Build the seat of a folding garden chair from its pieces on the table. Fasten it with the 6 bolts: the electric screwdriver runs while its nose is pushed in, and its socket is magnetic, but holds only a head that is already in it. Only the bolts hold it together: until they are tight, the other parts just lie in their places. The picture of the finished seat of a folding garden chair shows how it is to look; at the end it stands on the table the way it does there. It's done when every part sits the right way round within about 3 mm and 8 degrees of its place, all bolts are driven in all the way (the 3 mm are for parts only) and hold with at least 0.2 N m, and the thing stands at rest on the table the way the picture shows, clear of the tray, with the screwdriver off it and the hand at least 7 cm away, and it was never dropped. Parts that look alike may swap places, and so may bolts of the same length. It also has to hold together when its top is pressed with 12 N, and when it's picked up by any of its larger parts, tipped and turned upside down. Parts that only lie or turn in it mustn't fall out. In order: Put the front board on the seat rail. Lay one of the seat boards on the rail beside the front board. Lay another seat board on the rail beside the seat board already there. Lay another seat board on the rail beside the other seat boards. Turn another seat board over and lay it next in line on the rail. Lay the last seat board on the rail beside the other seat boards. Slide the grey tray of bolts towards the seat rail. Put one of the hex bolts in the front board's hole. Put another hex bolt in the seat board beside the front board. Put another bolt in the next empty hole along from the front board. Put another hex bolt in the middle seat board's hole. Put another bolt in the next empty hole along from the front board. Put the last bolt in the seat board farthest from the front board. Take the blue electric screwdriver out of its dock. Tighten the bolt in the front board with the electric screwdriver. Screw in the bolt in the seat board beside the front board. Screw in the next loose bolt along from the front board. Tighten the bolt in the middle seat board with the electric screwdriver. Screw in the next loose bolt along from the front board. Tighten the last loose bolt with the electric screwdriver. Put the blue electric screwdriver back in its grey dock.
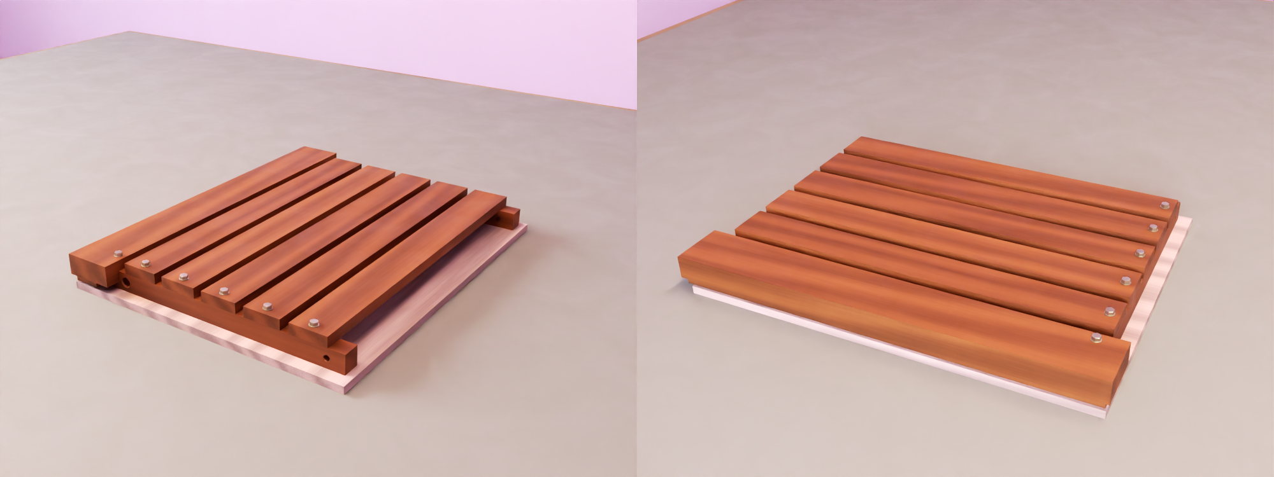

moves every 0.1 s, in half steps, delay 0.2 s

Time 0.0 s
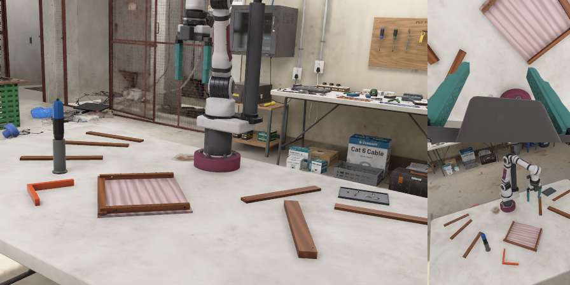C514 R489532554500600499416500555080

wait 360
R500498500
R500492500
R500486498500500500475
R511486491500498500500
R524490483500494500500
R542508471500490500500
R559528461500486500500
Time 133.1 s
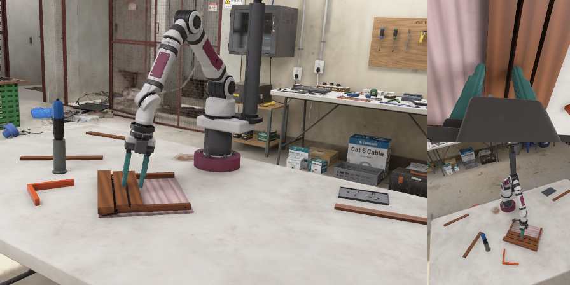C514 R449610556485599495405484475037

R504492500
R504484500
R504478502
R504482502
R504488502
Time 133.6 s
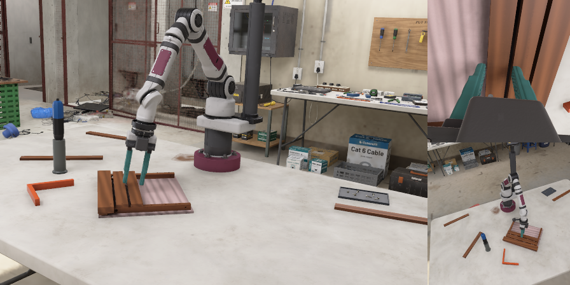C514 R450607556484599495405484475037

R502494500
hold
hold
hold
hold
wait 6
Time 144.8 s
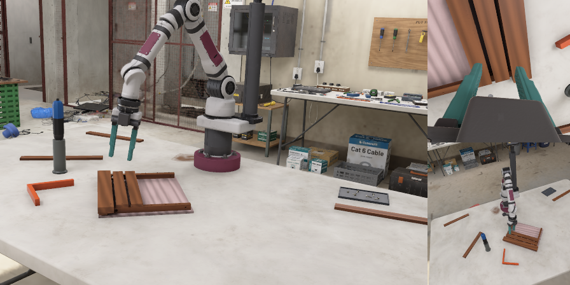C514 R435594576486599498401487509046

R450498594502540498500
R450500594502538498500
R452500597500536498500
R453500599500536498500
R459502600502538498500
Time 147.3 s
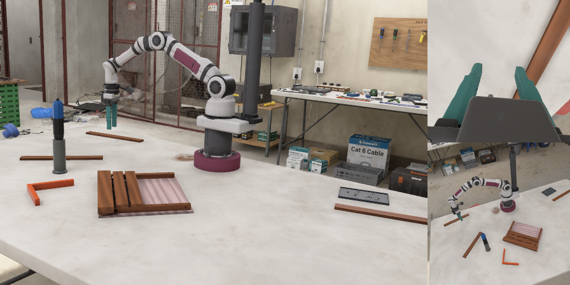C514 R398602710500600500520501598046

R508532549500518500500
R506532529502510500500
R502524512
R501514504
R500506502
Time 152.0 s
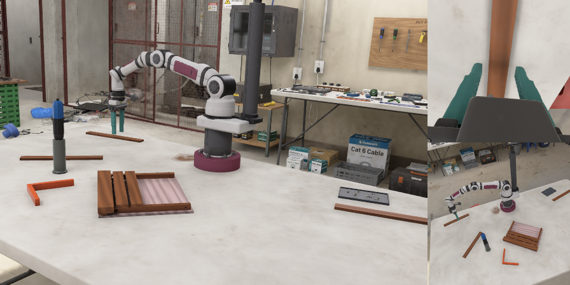C514 R399611727500600500538500592046

R502518500
R502520500
R500516500
R500510500
hold
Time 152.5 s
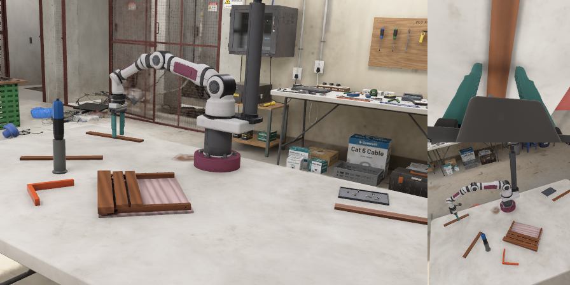C514 R400615727500600500538500592046

hold
R500500500500500502460
R500500500500500502460
R500500500500500500460
R500500500500500500466
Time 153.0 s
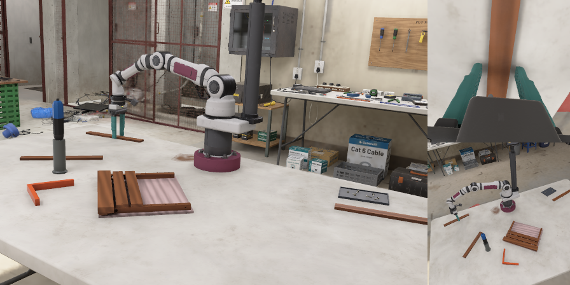C514 R400615727499600500538501592041

R500500500
hold
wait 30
R500496500
R502490500
R502480496
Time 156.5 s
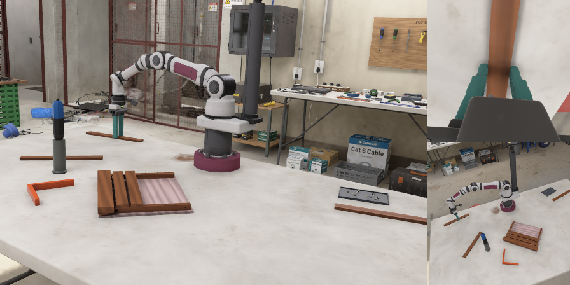C514 R400615727499600500538501592030

R500466488500498500500
R500460470500490498500
R505460446500482498500
R506464424500476500500
R505468410502472500500
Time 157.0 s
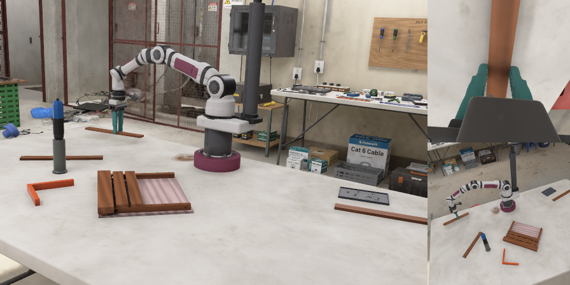C514 R400609724499600500536500593030

R506472404502470498500
R507474400500470498500
R511476397500468500500
R517478395500466500500
R523478394500466500500
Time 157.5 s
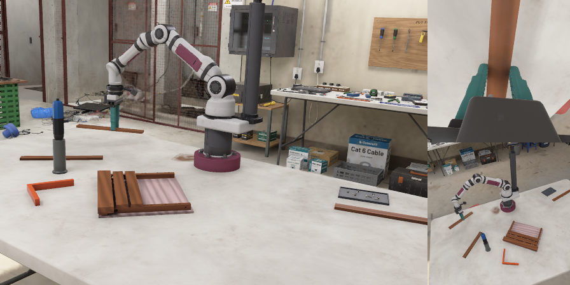C514 R402601700498600503511497599030

R527480397500468500500
R527482397500466500500
R527484399500466498500
R527486401500464498500
R531490401500464500500
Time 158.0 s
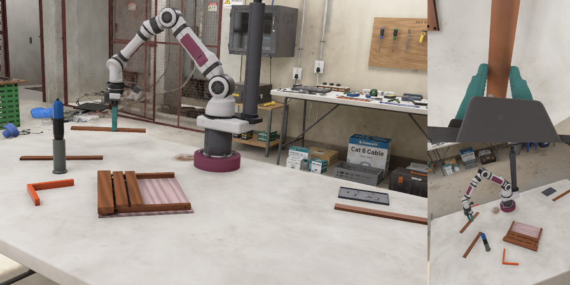C514 R409595673495600504480495598030

R537492398500464500500
R539490398500462500500
R541490398500460500500
R541494400500460502500
R543496403500460502500
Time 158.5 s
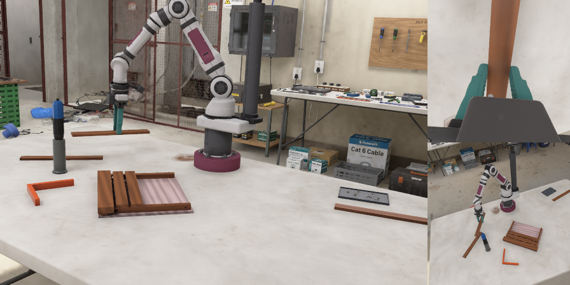C514 R418592646493600505449492586030

R544498405500460500500
R542500407500458500500
R539500402500458502500
R537502400500458502500
R539506400500458502500
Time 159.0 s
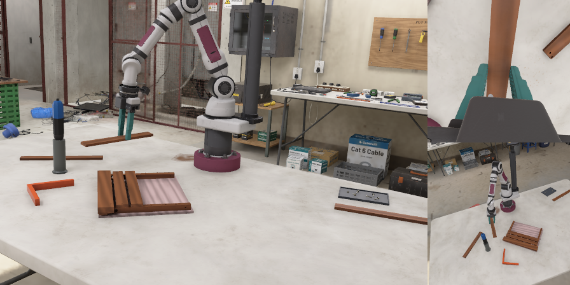C514 R430591621489599505421489561030

R541510402500458500500
R541512402500456500500
R543512403498456502500
R544514405498458502500
R546516405498458502500
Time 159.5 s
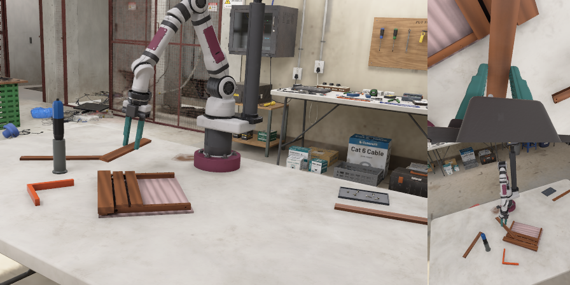C514 R441593596485599503405485526030

R550520408500458502500
R547524413498462502500
R544532423498466502500
R534538440498474500500
R521542460498484500500
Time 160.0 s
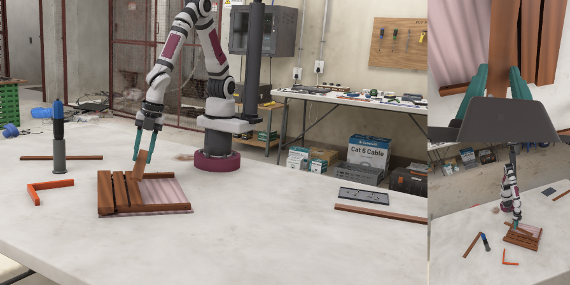C514 R454598572482598498402482489030

R511538479498490500500
R503524492
R500512498
hold
hold
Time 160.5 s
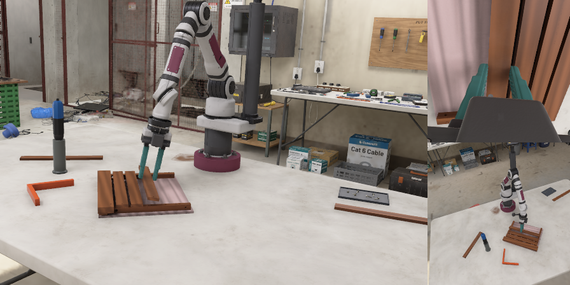C514 R459607564482598495405481475030

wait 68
R498504500
R496506498500500502500
R498508498
R498508498500500502514
R498506500500500500507
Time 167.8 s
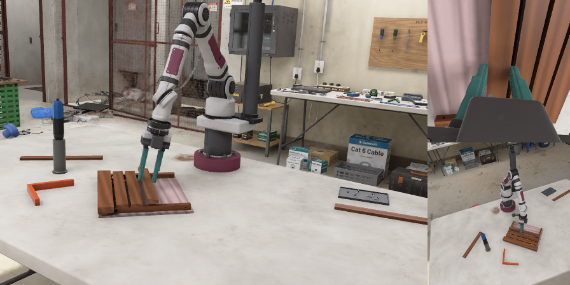C514 R459608563482598494405481476030

R498504500
hold
hold
hold
hold
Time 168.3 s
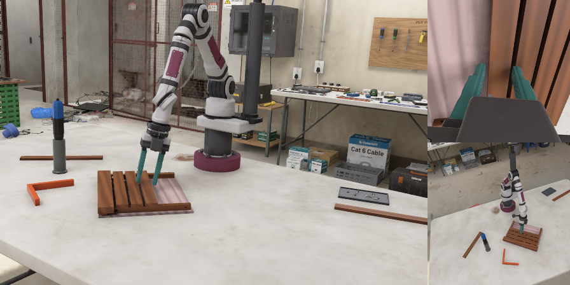C514 R458610563482598494405481476037

R496500500
R494498497
R496498498
R496498500
R496498500
hold
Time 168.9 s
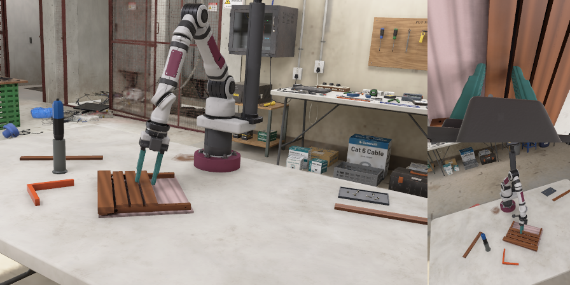C514 R458609563482598494405481475037

hold
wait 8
R498498500
R500496500
R502490500
R504480500
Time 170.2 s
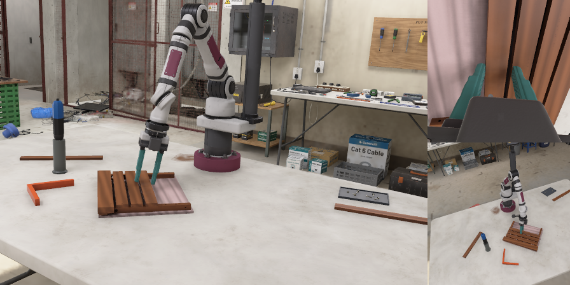C514 R457609563482598494405481475037

R504478500
R504482500
R504488500
hold
hold
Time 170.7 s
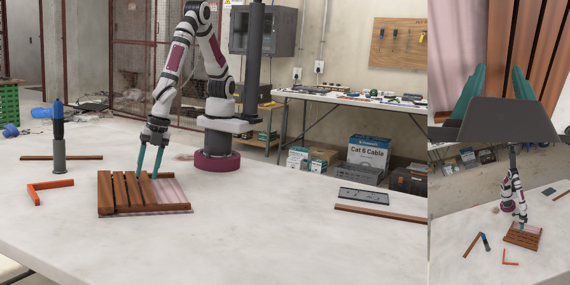C514 R458605563481598494405481475037

hold
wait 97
R500494500
R498484504500502500509
R492474513500506500500
R485466524498512498500
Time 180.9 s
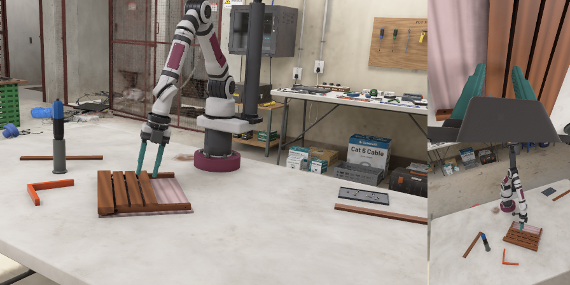C514 R458603563481598494405481476037

R472464543499526496500
R458470561499536496500
R450480576501542494500
R445488586501546494500
R445494588499548494500
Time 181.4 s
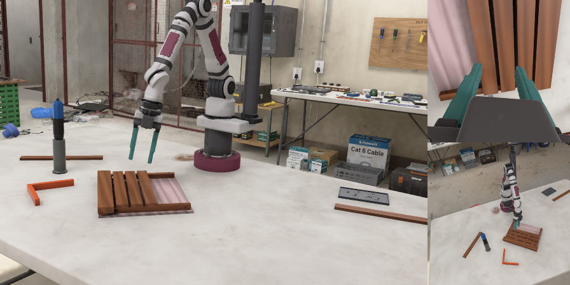C514 R451595573484599496401483497046

R447498588499548496500
R449498586500548496500
R449498586500548496500
R447500586500550496500
R445504586500550496500
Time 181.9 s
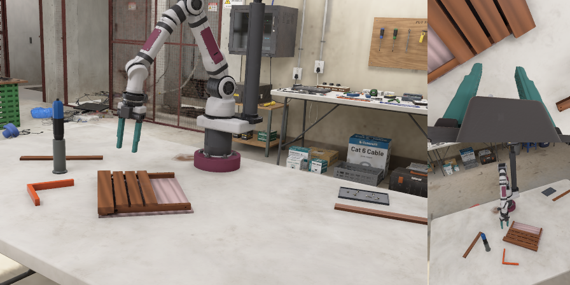C514 R436593596489599500409490539046

R445510588500548496500
R449516588499548496500
R449518588499548496500
R447516586500548496500
R447520584500548496500
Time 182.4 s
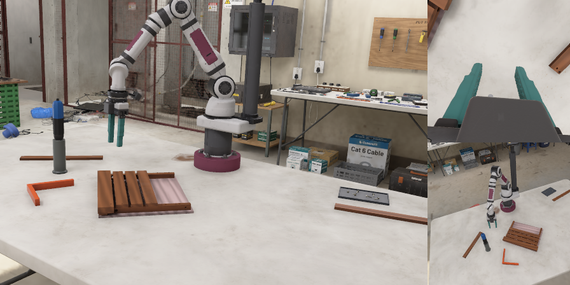C514 R422596618495600500434497575046

R450526580500546498500
R452534575498542498500
R458540565498536498500
R468542546500526500500
R481540526502516500500
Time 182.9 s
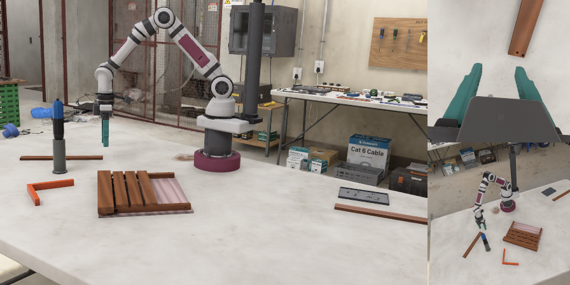C514 R407602638500600499470501595046

R491530511
R498520504
R500510500
hold
hold
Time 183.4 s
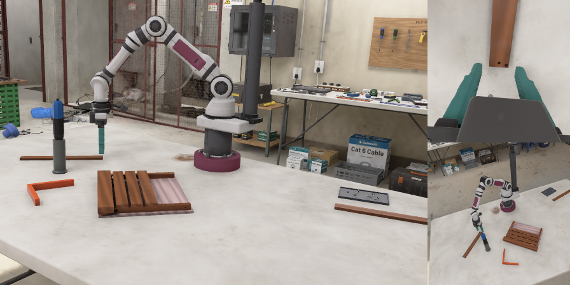C514 R404610643500600499479501598046

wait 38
R500502500
R500510502
R502516502
R502520500
R500524500
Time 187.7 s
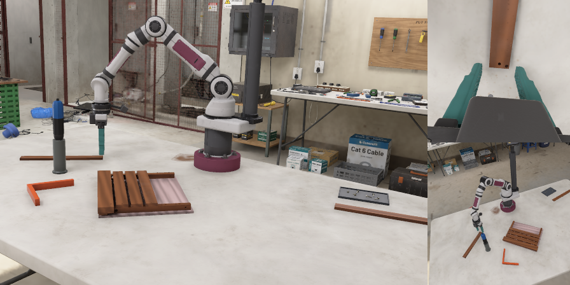C514 R404611643500600499479501598046

R498520502
R500512502
hold
R500502500
R500500500500500500497
